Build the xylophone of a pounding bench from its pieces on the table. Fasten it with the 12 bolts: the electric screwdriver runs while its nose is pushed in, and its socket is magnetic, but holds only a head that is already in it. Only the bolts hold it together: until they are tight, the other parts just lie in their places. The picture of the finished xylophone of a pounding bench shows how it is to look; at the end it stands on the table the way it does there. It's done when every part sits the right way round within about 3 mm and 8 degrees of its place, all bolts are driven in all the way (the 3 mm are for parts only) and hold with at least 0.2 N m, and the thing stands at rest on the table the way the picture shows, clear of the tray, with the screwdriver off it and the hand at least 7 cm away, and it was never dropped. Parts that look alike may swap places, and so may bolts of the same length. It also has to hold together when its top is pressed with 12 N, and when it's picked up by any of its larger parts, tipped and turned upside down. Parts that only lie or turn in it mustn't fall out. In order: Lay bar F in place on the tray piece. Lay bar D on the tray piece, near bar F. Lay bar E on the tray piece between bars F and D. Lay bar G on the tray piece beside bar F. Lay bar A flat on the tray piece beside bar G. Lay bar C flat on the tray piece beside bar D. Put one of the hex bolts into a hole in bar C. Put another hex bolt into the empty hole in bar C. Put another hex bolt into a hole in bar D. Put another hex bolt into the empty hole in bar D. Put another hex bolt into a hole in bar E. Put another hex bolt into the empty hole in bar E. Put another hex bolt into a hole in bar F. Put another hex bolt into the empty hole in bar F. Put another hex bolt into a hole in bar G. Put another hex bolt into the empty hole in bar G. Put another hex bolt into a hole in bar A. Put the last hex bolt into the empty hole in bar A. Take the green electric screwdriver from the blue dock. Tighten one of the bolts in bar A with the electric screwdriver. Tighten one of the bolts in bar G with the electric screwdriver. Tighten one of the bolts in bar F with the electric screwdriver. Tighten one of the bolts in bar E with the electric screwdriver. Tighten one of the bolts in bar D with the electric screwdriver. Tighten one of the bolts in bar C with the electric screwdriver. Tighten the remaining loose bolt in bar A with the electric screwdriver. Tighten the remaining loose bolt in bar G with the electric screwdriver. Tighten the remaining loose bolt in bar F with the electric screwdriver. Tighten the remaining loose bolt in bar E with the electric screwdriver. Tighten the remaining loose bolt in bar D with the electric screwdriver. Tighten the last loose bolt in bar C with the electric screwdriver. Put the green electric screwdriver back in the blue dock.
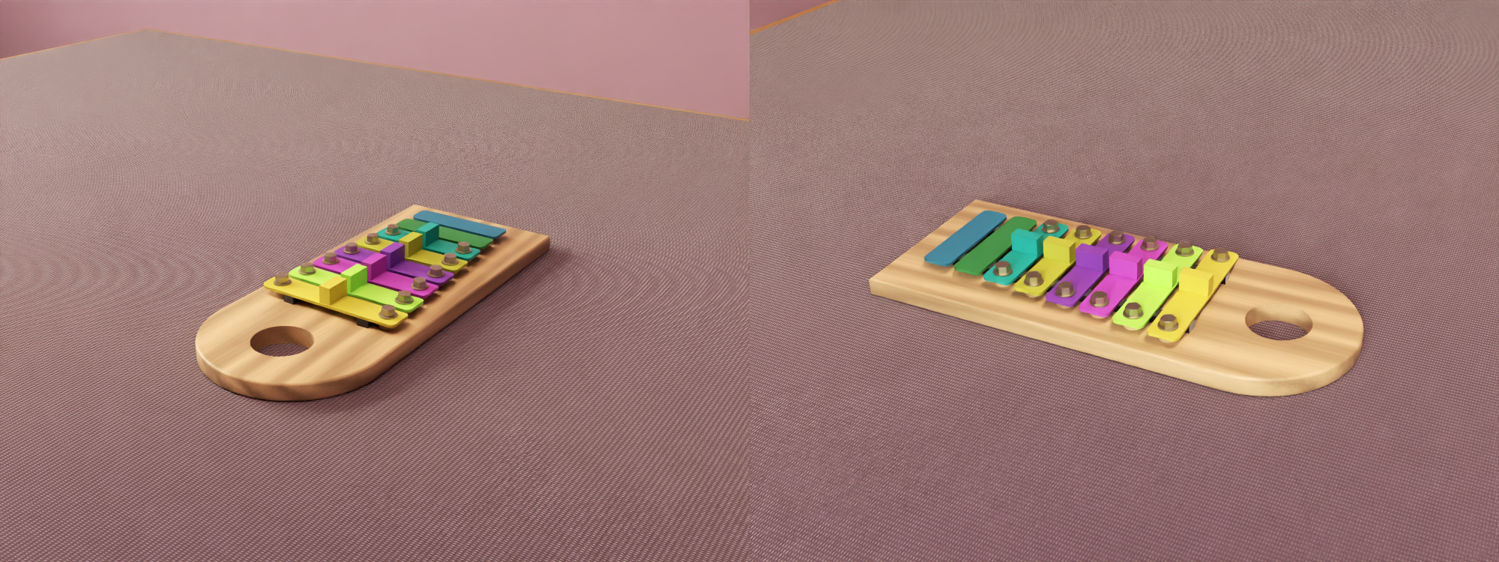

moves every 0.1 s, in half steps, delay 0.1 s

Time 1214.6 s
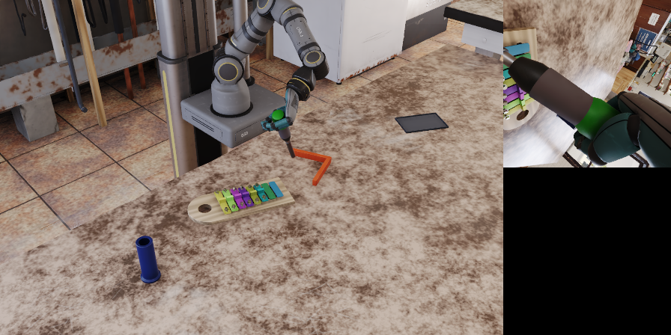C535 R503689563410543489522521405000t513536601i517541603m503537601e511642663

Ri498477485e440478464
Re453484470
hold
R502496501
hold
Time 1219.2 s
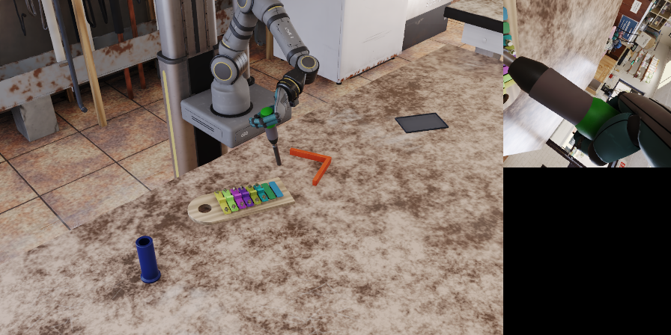C535 R494685562408533481521503402000t513536601i517541603m504537601e497636659

R443482489464504513500
R451490492468504511500
R466500494476502509500
R480512495
R490518497493500503500
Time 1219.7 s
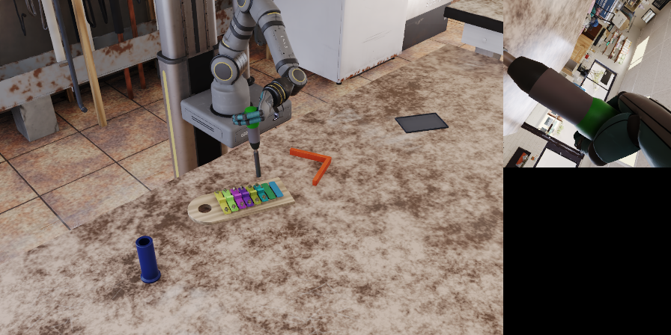C535 R484683560405520477520482404000t513536601i517541603m504537601e497636659

R497518498
hold
hold
hold
R500500500
hold
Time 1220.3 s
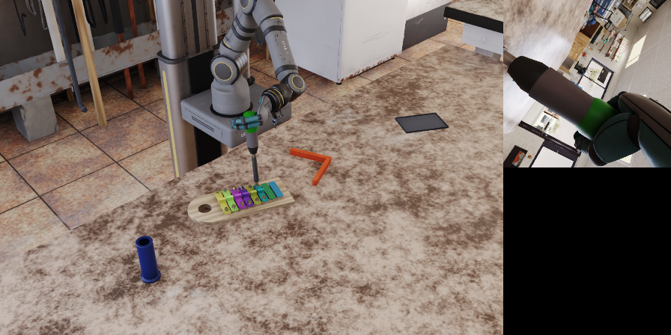C535 R483686560405518477520480404000t513536601i517541603m504537601e499637658

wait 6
R501502498498502499500
R501506498
R501508498
R501506498500500500500
R498506499
